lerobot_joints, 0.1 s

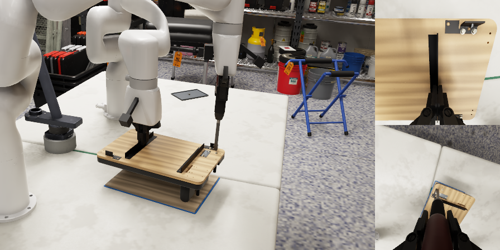R joints 14 19 27 87 -12 78 28, 516 -10 275, 1 -6 -100, 26 -96 6, 34. L joints 35 8 23 127 -4 46 -38, 311 -60 123, 0 0 -100, -99 14 0, 1. Camera 670 -1010 610, -22 89 -40, 96 26 5
{"right_j1.pos": 14.2, "right_j2.pos": 18.9, "right_j3.pos": 26.9, "right_j4.pos": 86.8, "right_j5.pos": -11.6, "right_j6.pos": 78.2, "right_j7.pos": 27.5, "right_grip.pos": 38, "left_j1.pos": 34.9, "left_j2.pos": 7.5, "left_j3.pos": 22.7, "left_j4.pos": 127.1, "left_j5.pos": -3.9, "left_j6.pos": 46.0, "left_j7.pos": -37.9, "left_grip.pos": 1}

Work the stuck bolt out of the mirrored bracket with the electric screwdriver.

{"right_j1.pos": 14.0, "right_j2.pos": 18.8, "right_j3.pos": 26.9, "right_j4.pos": 87.1, "right_j5.pos": -11.1, "right_j6.pos": 77.9, "right_j7.pos": 27.2, "right_grip.pos": 0, "left_j1.pos": 34.9, "left_j2.pos": 7.4, "left_j3.pos": 22.7, "left_j4.pos": 127.1, "left_j5.pos": -3.7, "left_j6.pos": 45.8, "left_j7.pos": -38.0, "left_grip.pos": 0}
